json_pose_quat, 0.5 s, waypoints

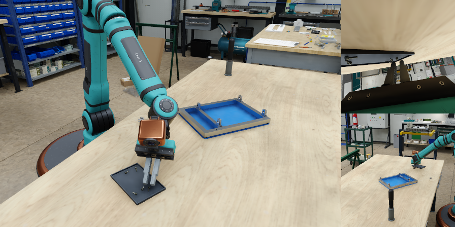R 572 -504 28, 12 -82 -56, 99 16 -1, 10. Base. Camera 812 -1023 518, -29 85 -44, 94 33 0
{"arm": {"position": [0.572, -0.504, 0.028], "rotation": [0.353, 0.572, 0.673, -0.308], "gripper": 0.010}, "base": [0.000, 0.000, 0.000]}

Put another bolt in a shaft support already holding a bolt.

{"arm": {"position": [0.572, -0.503, 0.019]}}
